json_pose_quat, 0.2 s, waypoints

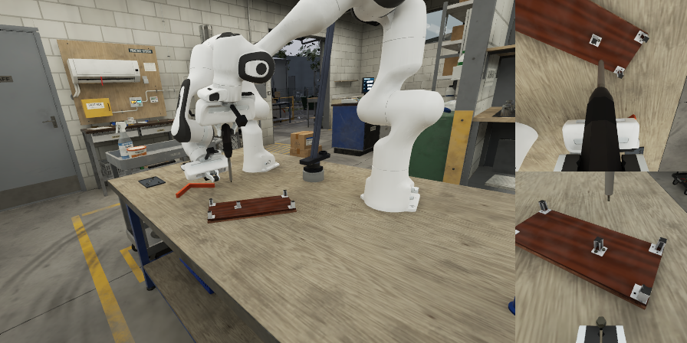R 437 -168 851, 9 87 -49, 100 -10 0, 2. L 459 -17 1056, -3 -26 -97, 99 -14 1, 29. Camera 923 667 1168, -62 -72 -30, -74 67 -7
{"right": {"position": [0.437, -0.168, 0.851], "rotation": [0.338, -0.638, -0.581, -0.375], "gripper": 0.002}, "left": {"position": [0.459, -0.017, 1.056], "rotation": [0.088, 0.749, 0.649, -0.095], "gripper": 0.029}}

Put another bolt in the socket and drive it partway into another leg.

{"right": {"position": [0.426, -0.116, 0.857], "rotation": [0.394, -0.588, -0.586, -0.394], "gripper": 0.000}, "left": {"position": [0.424, -0.020, 1.072], "rotation": [0.082, 0.769, 0.626, -0.101], "gripper": 0.000}}
